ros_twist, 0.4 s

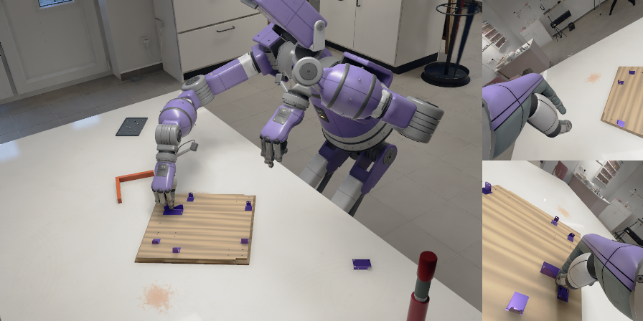R 629 -13 31, 2 7 -100, 70 71 6, 0, tips 15 43 125, 17 48 125, 6 44 66, -10 41 59. L 471 331 319, 0 0 -100, -97 -25 0, 5, tips 15 -32 124, 15 -62 125, 7 -44 74, -10 -41 66. Base. Camera 1055 1163 983, -42 -72 -55, -84 54 -6

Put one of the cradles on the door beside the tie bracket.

right_twist: {linear: {x: 0.007, y: -0.001, z: 0.000}, angular: {x: 0.00, y: 0.00, z: 0.00}}
right_gripper: {position: 0.000}
right_thumb: {thumb_x: 0.000, thumb_y: 0.000, thumb_z: 0.000}
right_index: {index_x: 0.000, index_y: 0.000, index_z: 0.000}
right_middle: {middle_x: 0.000, middle_y: 0.000, middle_z: 0.000}
right_ring: {ring_x: 0.000, ring_y: 0.000, ring_z: 0.000}
left_twist: {linear: {x: 0.000, y: 0.000, z: 0.000}, angular: {x: 0.00, y: 0.00, z: 0.00}}
left_gripper: {position: 0.005}
left_thumb: {thumb_x: 0.000, thumb_y: 0.000, thumb_z: 0.000}
left_index: {index_x: 0.000, index_y: 0.000, index_z: 0.000}
left_middle: {middle_x: 0.000, middle_y: 0.000, middle_z: 0.000}
left_ring: {ring_x: 0.000, ring_y: 0.000, ring_z: 0.000}
cmd_vel: {linear: {x: 0.000, y: 0.000}, angular: {z: 0.000}}
